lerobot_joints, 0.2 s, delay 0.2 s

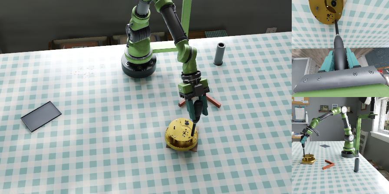R joints -24 14 -4 104 -11 32 -2, 485 169 976, 56 16 -82, -28 96 -1, 39. Camera 1229 -98 1974, -64 7 -76, 11 99 0
{"j1.pos": -23.7, "j2.pos": 13.6, "j3.pos": -3.8, "j4.pos": 103.6, "j5.pos": -11.5, "j6.pos": 31.9, "j7.pos": -2.1, "grip.pos": 41}

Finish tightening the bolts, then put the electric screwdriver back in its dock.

{"j1.pos": -23.5, "j2.pos": 12.5, "j3.pos": -3.6, "j4.pos": 102.3, "j5.pos": -11.7, "j6.pos": 34.7, "j7.pos": -3.1, "grip.pos": 31}
